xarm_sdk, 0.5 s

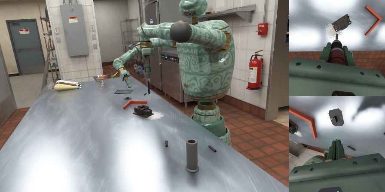R 465 -351 90, -27 50 -83, -8 -87 -50, 2. L 440 85 280, 1 0 -100, -24 -97 0, 34. Base. Camera 785 1241 480, -25 -93 -28, -96 28 -8
right.set_servo_cartesian([464.6, -350.6, 90.1, -149.0, 15.7, 4.0])
right.set_gripper_position(13)
left.set_servo_cartesian([439.8, 84.7, 280.0, -179.9, -0.7, -13.8])
left.set_gripper_position(259)
base.move(0.0, 0.0, 0.0)

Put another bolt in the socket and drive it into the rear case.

right.set_servo_cartesian([460.6, -231.2, 95.0, -125.1, -14.3, 37.7])
right.set_gripper_position(0)
left.set_servo_cartesian([434.6, 46.7, 276.5, -180.3, -0.5, 24.5])
left.set_gripper_position(182)
